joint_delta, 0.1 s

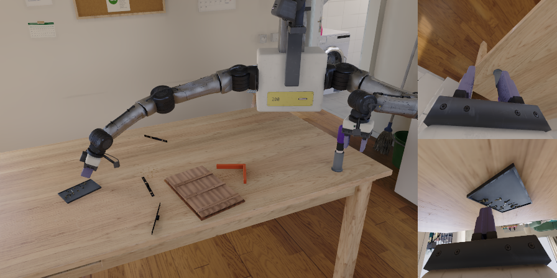R joints 69 71 -93 35 85 -46 -139, 437 -879 54, 18 -48 -86, 93 36 0, 0. L joints 75 49 -69 124 87 -103 43, 424 202 192, 1 -1 -100, -50 -87 0, 46. Torso joints 415. Base. Camera 1559 -203 763, -90 -11 -43, -10 99 -4

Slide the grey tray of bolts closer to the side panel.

R498493503483507500488501 B500500500
